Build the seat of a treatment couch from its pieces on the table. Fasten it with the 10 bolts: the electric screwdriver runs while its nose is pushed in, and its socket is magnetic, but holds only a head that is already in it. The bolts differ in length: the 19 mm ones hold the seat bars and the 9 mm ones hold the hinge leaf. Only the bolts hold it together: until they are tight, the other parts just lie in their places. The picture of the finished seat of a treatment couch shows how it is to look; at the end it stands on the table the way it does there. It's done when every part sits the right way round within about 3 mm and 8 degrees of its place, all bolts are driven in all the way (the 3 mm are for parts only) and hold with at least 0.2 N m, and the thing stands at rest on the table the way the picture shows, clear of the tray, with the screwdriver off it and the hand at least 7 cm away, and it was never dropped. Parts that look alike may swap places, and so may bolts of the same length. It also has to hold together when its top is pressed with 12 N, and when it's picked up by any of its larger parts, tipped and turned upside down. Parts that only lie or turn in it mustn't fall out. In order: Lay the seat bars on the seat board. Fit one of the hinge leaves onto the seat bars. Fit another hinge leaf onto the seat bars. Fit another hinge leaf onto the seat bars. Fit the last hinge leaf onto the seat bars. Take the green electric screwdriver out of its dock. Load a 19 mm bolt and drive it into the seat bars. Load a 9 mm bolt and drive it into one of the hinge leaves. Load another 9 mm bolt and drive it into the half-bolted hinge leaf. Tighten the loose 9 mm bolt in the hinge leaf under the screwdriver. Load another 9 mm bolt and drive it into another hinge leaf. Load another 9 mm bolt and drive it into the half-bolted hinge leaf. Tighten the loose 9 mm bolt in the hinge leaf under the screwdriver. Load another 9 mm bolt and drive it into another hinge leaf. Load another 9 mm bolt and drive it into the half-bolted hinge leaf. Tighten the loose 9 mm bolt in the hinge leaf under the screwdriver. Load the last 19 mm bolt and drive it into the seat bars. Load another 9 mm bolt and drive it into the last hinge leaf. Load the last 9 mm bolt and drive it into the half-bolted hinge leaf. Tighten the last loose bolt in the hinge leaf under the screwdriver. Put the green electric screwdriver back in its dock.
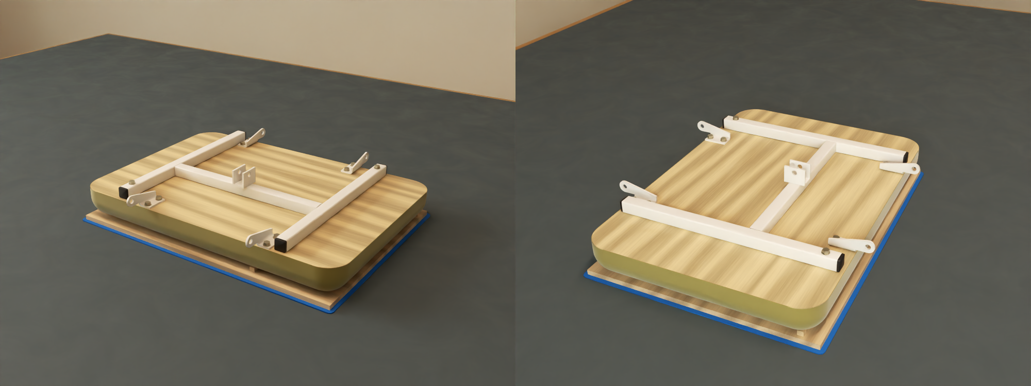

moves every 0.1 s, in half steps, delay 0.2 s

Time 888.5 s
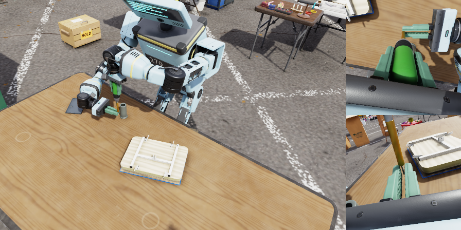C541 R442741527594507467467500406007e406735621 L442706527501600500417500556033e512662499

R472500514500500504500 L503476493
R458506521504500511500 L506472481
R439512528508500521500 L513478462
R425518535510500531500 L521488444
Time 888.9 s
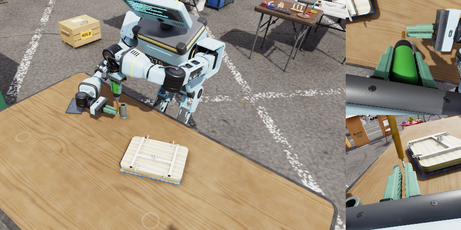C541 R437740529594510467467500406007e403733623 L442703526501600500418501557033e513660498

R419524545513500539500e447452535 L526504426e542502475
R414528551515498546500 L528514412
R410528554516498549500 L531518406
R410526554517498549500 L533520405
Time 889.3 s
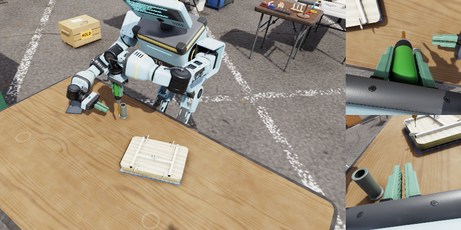C541 R423744536589531468467499406007e395726628 L446701514501600500417500557033e519660495

R407524551517500551500 L533522405
R408522549517498551500 L533524407e538510484
R405518550517498549500 L532518409
R404514549517498549500 L531512411
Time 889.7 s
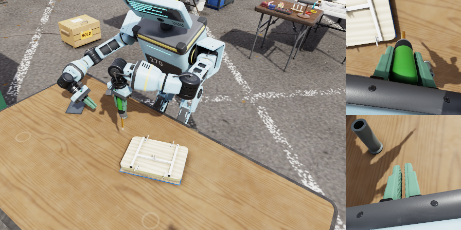C541 R403750547571566475468498405007e385715635 L453706494501600500418500557033e529664490

R404512549517498549500 L531512411
R405514550517498549500 L531516411
R407522551516498547500 L529516415
R411532552515498544500 L528516423e507502499
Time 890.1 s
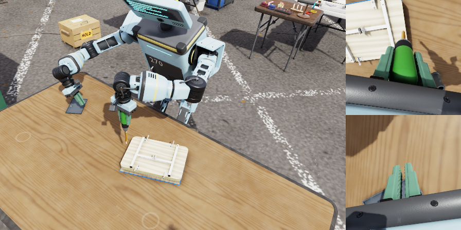C541 R379754559537592487470499405007e380705641 L462711471501600501418500557033e536666487

R427542546514500537500 L522518440
R447546535511500529500 L517520457
R466542522506498520500 L510520478
R479532513503498512500 L504512491
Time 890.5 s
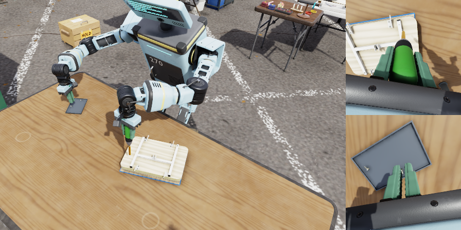C541 R361761570508600498471500404007e379703645 L467715456500600501417500556033e537668487

R489522504
R499514502
R502506501
hold
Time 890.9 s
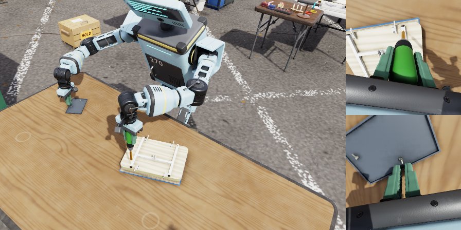C541 R357767572500600500472500404007e380705645 L468718454501600500417500556033e537669487

R500500500
hold
hold
R500500500
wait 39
R504500500
R507502499500500500503
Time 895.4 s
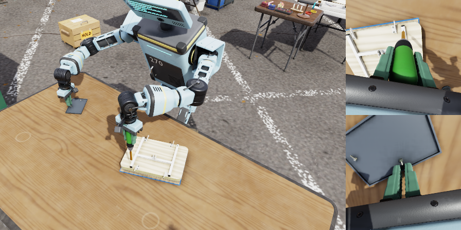C541 R357768572500600500472500404007e380705645 L468717454501600500417500556033e537669487

R510502498
R515504496
R512508499
R504510500
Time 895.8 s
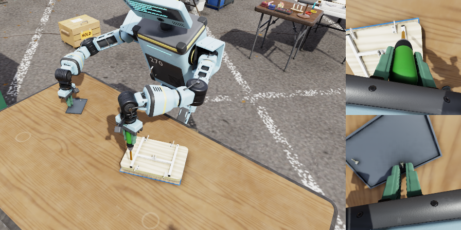C541 R360769571500600500472500404010e380705645 L468717454501600500417500556033e537669487

R502510501
R502508501e498496499
hold
hold
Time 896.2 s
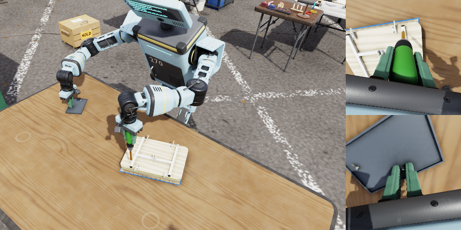C541 R361771571500600500472500404010e380706645 L468717454501600500417500556033e537669487

hold
R499500502500500500497
hold
R500500500
hold
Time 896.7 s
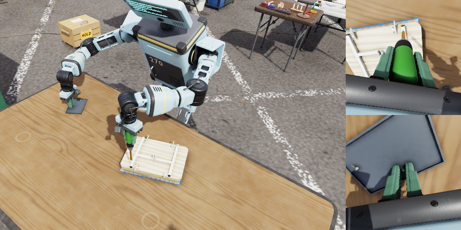C541 R360771572500600500472500404007e380705645 L468717454501600500417500556033e537669487

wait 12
R500498500
R502498501
R504498502
R509500504
R514500504
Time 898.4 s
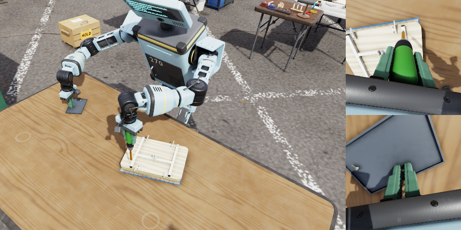C541 R361771572500600500472500404006e380705646 L468717454501600500417500556033e537669487

R512500503
R508502501
hold
hold
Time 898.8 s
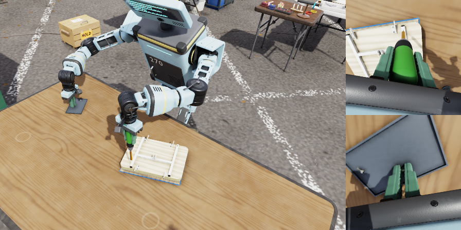C541 R363771572500600500472500404006e380705647 L468717454501600500417500556033e537669487

hold
R502500501500500500503
hold
hold
hold
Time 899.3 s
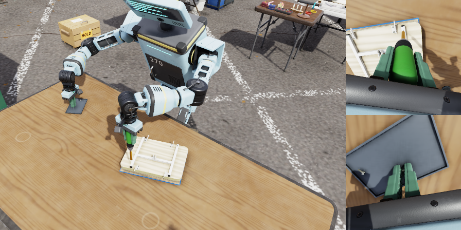C541 R364771572500600500472500404009e380706647 L468717454501600500417500556033e537669487

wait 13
R500496500
R498490499
R493488501
R489488504500500500503
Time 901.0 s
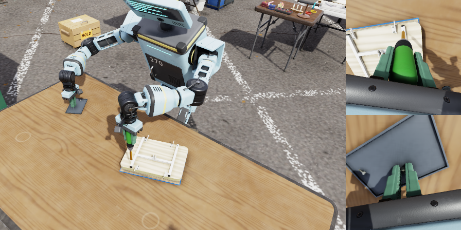C541 R363770572500600500472500404009e380705647 L468717454501600500417500556033e537669487

R487492505500500500503
R488498503500500500496
R493500501
hold
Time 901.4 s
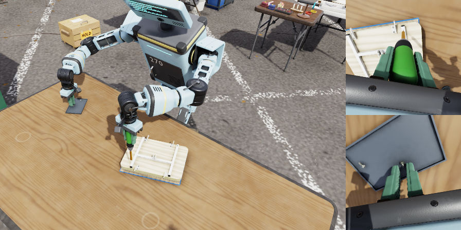C541 R361768573500600500472500404006e380704647 L468717454501600500417500556033e537669487

hold
hold
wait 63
R500502500500498500500
R499506502500496500500
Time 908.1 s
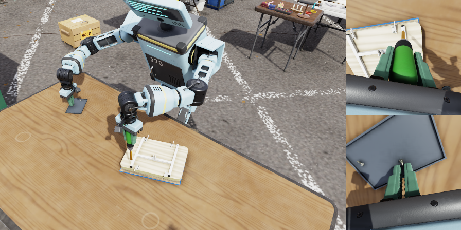C541 R361768573500600500472500404006e380704647 L468717454501600500417500556033e537669487

R499510502500496500500
R499512502
R500510500
R502506501
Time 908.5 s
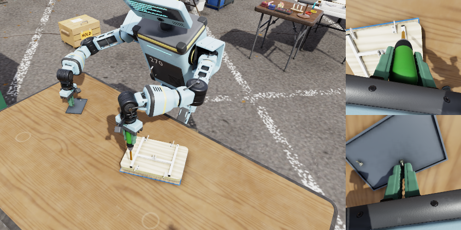C541 R360770573500600500474500403006e380705647 L468717454501600500417500556033e537669487

R502504501
R500502500
hold
hold
hold
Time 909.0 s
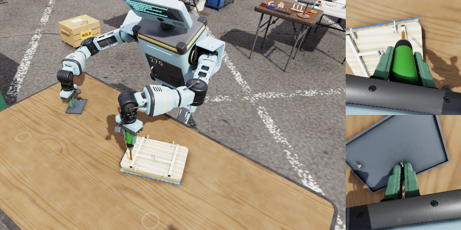C541 R361771573500600500474500403006e380705647 L468717454501600500417500556033e537669487

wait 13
R500500500500500500503
R500500500500500500503
hold
hold
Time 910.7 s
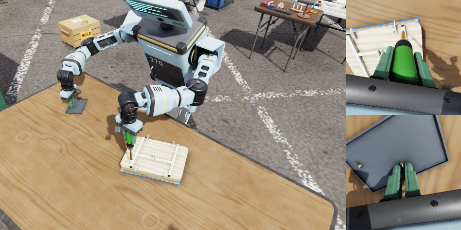C541 R361771573500600500474500403008e380705647 L468717454501600500417500556033e537669487

hold
hold
R500500500500500500503
R500500500500500500503
R500500500500500500495
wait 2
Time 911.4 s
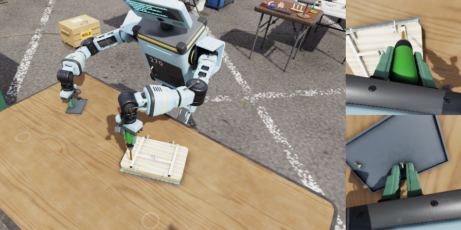C541 R361771573500600500474500403011e380705647 L468717454501600500417500556033e537669487

R500500500500500500497
hold
R500500500500500500505
R500500500500500500504
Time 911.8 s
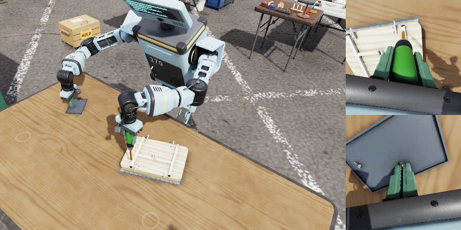C541 R360771573500600500474500403002e380705647 L468717454501600500417500556033e537669487

R500500500500500500504
hold
hold
hold
